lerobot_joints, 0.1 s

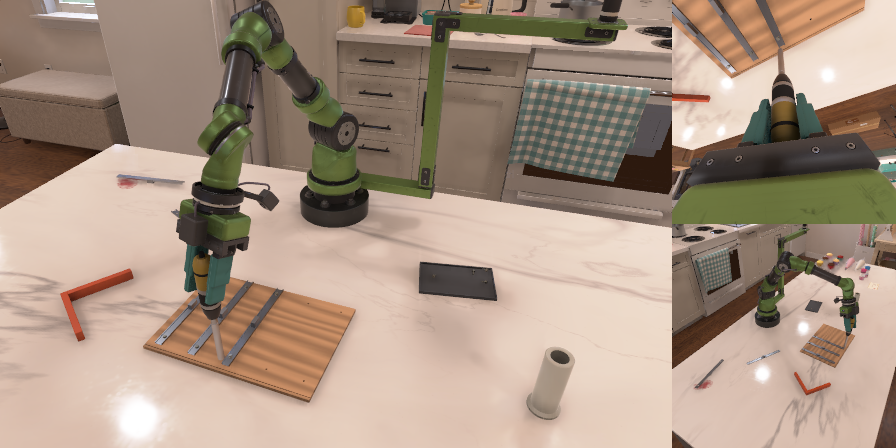R joints 28 35 45 85 -58 65 26, 538 -10 174, 32 -11 -94, 30 95 -1, 35. Camera 988 351 632, -79 -28 -54, -33 95 -1
{"j1.pos": 28.2, "j2.pos": 35.1, "j3.pos": 44.6, "j4.pos": 84.7, "j5.pos": -58.0, "j6.pos": 65.3, "j7.pos": 26.1, "grip.pos": 37}

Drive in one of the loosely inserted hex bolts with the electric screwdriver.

{"j1.pos": 28.7, "j2.pos": 34.4, "j3.pos": 44.9, "j4.pos": 86.3, "j5.pos": -57.7, "j6.pos": 64.4, "j7.pos": 26.8, "grip.pos": 1}
